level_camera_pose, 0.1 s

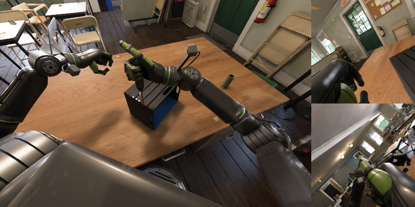R -104 213 264, -80 -9 -59, -57 -17 81, 0, tips 64 95 80, 22 34 62, 6 32 58, -11 29 54, -28 42 70. L -210 336 448, 37 87 32, -44 47 -76, 2, tips 17 -35 107, 18 -60 108, 6 -43 74, -10 -40 66, -22 -39 60. Base. Camera 609, 0 81 59, 100 0 0
R474553316420491441443483581000t500500500i500500500m500500500r500500500l500500500 L448584362537587532456547424002t500500500i500500500m500500500r500500500l500500500 B500500500

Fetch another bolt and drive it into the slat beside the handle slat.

R474554316420489441443484581000t499500500i500501499m500503498r499503496l500500498 L435582367533584542471552419002i499501500
